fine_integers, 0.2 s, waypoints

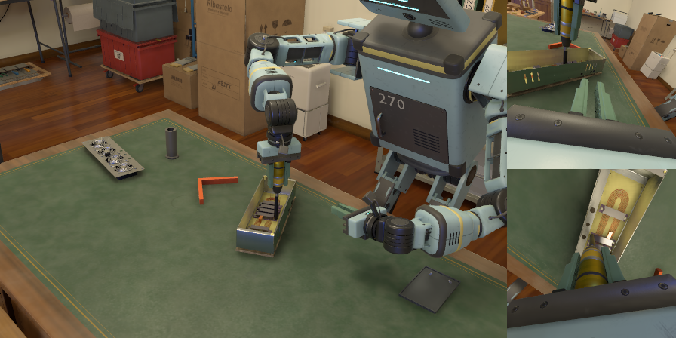R 549 -117 144, 2 2 -100, 89 -46 0, 32. L 500 62 115, -17 -97 -18, -99 17 0, 12. Base. Camera 1550 775 918, -62 -62 -48, -71 70 2
54867,-11695,14376,-26717,-16283,-424,3239,49958,6221,11534,11967,-14259,10074,1209,0,0,0

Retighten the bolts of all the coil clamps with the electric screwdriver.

54801,-11777,14352,-26718,-16271,-402,36,50010,6257,11517,11889,-14337,10136,1209,1,19,1
